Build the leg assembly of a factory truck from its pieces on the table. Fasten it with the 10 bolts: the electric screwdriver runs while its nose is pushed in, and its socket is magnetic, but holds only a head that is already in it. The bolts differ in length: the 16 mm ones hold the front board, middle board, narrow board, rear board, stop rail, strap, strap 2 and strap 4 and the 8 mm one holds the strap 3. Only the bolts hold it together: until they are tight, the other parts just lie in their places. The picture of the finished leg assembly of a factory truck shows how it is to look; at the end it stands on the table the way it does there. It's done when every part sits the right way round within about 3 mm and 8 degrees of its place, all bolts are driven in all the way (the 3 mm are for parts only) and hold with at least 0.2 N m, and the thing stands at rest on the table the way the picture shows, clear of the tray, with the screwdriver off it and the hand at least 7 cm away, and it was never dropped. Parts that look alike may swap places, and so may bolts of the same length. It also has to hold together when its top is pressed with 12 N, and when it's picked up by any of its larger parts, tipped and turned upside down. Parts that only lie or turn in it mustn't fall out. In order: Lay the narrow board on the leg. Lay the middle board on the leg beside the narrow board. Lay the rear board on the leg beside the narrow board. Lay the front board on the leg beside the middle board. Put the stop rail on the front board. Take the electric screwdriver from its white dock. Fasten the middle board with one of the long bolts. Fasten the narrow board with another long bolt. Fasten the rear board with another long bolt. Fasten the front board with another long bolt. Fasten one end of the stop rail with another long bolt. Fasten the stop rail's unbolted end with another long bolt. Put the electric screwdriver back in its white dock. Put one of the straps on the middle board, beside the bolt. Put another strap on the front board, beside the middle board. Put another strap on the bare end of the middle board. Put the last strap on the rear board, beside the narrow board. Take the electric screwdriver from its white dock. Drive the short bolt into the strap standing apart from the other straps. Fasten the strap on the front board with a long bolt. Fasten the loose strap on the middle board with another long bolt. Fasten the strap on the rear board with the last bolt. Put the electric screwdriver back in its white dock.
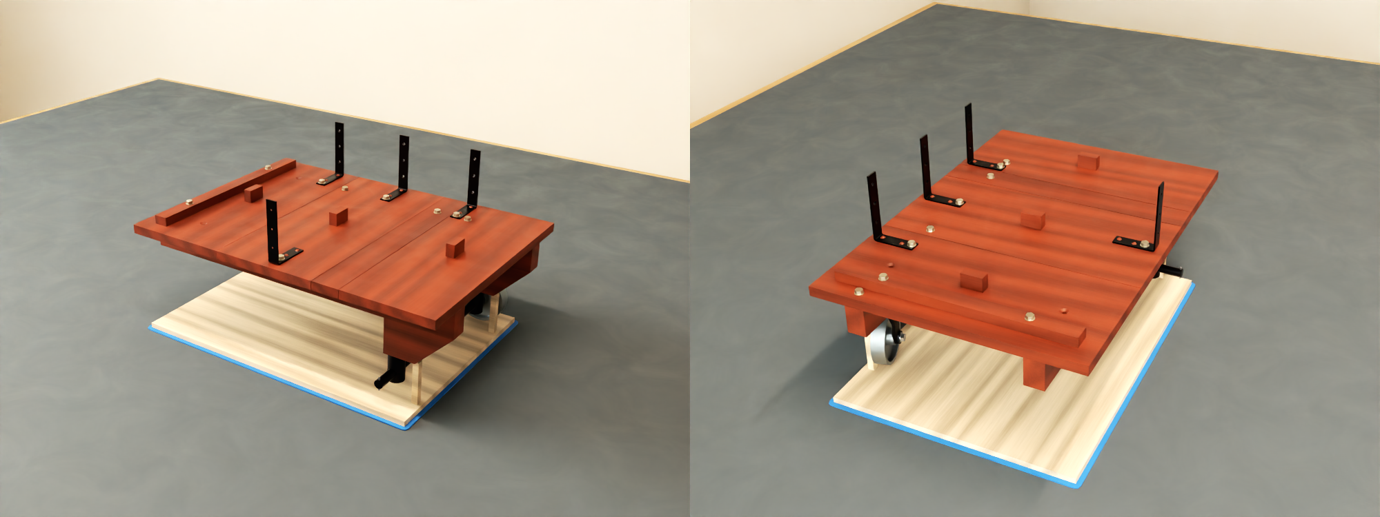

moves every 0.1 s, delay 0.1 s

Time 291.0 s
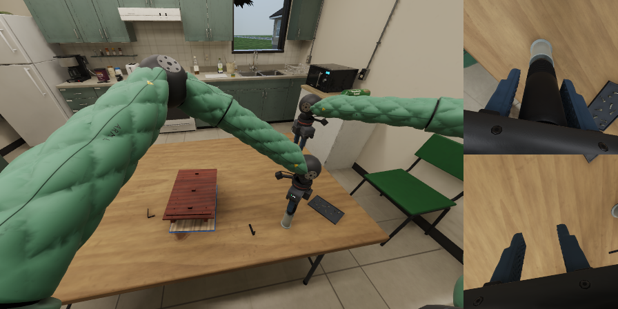C537 R578614416500600499515499401040e658538320 L559645353499600500566501575050e453521349

L499498499500500500460
L499498499500500500460
L500498499500500499461
hold
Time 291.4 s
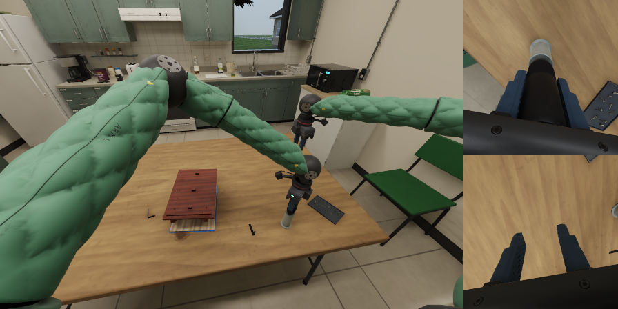C537 R578614416500600499515499401040e658538320 L559645353499600500566501575036e453521349

L499498498
hold
hold
hold
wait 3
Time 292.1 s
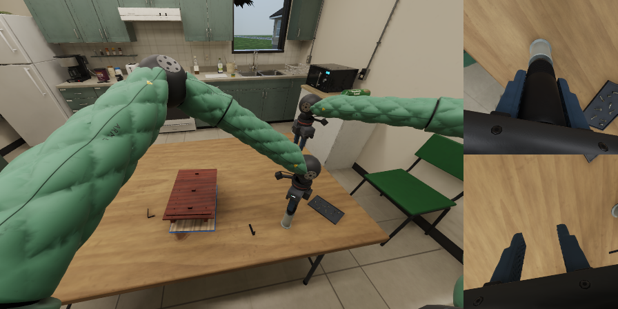C537 R578614416500600499515499401040e658538320 L559645353500600500566500575036e453521349

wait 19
R500499497 L499496498
R504503492500497500500 L499491498
R509509486500494500503 L499484498
R515516477500490500500 L499477499
R520522469501486500497 L500474499
